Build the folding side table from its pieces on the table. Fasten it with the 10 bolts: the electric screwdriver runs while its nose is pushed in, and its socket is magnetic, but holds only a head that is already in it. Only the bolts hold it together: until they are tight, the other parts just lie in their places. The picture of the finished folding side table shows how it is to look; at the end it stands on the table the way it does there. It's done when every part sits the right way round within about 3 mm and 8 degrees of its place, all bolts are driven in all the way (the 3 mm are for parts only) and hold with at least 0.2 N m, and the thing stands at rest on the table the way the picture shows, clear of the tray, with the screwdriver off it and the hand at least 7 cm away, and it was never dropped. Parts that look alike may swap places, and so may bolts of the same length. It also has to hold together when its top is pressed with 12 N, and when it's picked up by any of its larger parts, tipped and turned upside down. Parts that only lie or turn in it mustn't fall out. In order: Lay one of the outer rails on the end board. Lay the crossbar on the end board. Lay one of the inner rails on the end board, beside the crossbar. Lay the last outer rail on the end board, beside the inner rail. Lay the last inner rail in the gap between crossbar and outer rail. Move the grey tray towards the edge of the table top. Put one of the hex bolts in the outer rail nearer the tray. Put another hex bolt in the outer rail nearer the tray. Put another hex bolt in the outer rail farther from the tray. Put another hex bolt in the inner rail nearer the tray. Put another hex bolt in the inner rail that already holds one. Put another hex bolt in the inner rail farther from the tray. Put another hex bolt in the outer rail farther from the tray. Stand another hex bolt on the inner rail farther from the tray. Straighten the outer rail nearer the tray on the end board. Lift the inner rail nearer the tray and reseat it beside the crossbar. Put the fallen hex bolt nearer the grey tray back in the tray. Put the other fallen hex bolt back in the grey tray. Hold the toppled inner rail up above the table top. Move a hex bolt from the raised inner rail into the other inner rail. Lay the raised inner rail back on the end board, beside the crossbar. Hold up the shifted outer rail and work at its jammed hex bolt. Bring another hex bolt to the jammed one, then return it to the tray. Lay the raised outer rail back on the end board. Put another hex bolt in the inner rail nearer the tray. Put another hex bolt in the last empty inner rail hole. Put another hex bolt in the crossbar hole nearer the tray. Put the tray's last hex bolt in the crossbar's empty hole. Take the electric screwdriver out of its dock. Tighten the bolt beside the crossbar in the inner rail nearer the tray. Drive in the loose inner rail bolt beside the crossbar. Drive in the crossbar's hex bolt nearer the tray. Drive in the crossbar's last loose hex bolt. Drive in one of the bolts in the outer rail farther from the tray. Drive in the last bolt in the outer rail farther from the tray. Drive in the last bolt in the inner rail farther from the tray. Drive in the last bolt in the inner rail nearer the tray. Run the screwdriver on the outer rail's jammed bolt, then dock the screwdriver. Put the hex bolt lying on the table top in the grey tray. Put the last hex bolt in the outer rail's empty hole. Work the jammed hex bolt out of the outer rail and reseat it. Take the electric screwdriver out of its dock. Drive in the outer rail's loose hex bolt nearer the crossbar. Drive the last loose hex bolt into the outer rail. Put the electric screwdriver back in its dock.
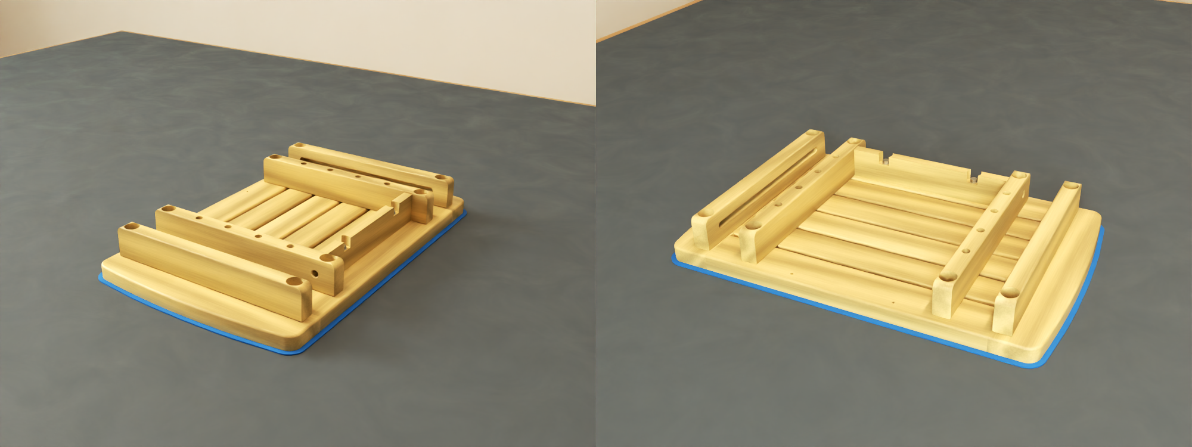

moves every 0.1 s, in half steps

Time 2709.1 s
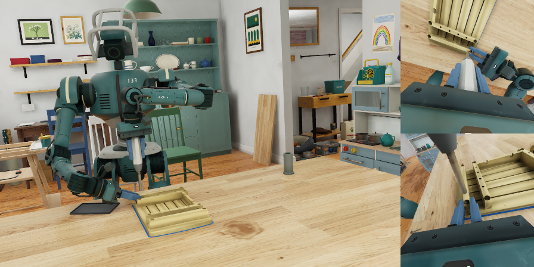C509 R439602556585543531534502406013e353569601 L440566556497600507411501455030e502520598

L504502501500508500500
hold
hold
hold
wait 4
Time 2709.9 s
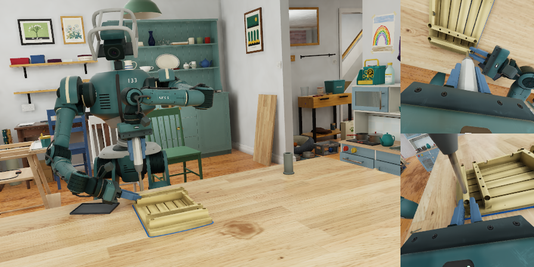C509 R439602556585543531534502406013e353569601 L441566556498600507409501458030e502520598

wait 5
R518504506
R516506505
hold
R503500500500500500500
hold
R503500500
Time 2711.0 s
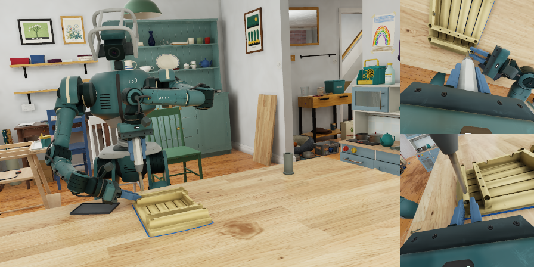C509 R439602556585543531534502406013e353569601 L441566556498600507409501458030e502520598

hold
hold
hold
hold
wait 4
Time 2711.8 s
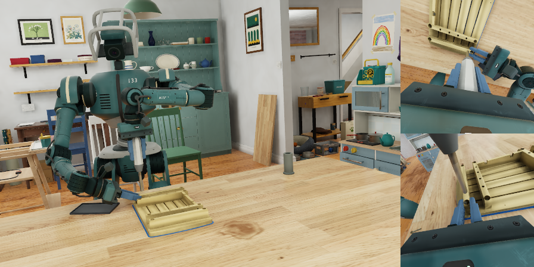C509 R439602556585543531534502406013e353569601 L441566556498600507409501458030e502520598

hold
hold
hold
hold
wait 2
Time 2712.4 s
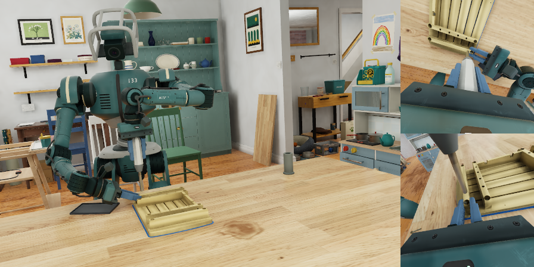C509 R439602556585543531534502406013e353569601 L441566556498600507409501458030e502520598

hold
hold
hold
hold
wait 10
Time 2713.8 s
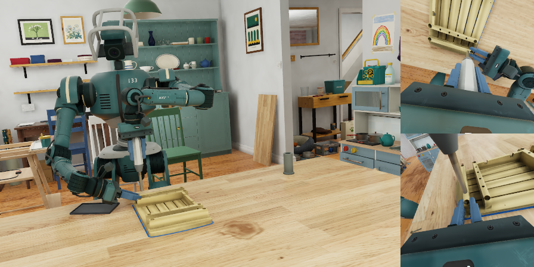C509 R439602556585543531534502406013e353569601 L441566556498600507409501458030e502520598

hold
hold
hold
hold
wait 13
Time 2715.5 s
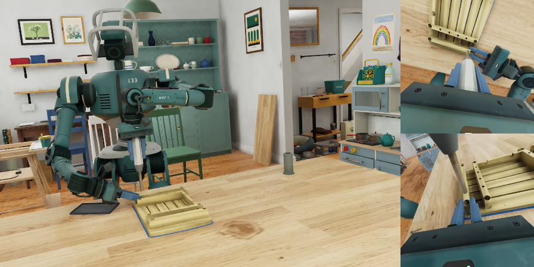C509 R439602556585543531534502406013e353569601 L441566556498600507409501458030e502520598

hold
hold
hold
hold
hold
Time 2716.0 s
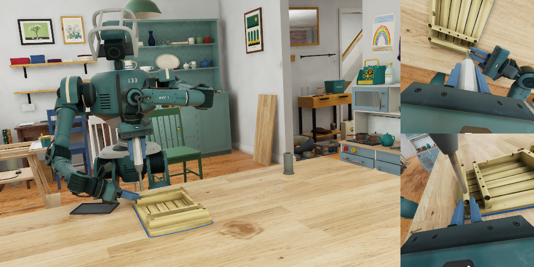C509 R439602556585543531534502406013e353569601 L441566556498600507409501458030e502520598

hold
hold
hold
hold
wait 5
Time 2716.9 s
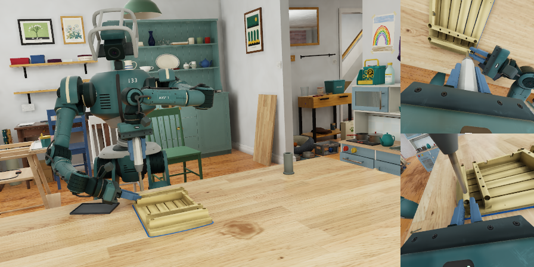C509 R439602556585543531534502406013e353569601 L441566556498600507409501458030e502520598

hold
hold
hold
hold
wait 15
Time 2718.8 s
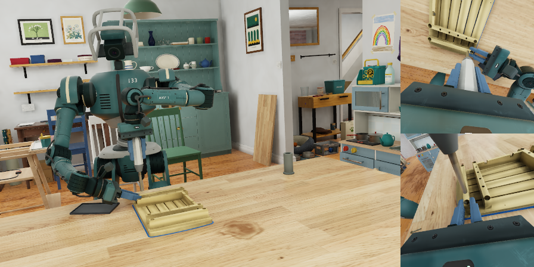C509 R439602556585543531534502406013e353569601 L441566556498600507409501458030e502520598

hold
hold
hold
hold
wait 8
